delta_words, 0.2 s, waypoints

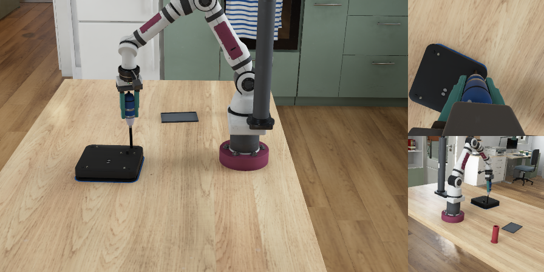R -242 730 1812, -4 99 14, 95 0 32, 33. Camera 893, 0 41 91, 100 -1 0

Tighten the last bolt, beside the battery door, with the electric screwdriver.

R down 3 cw 1 close 33
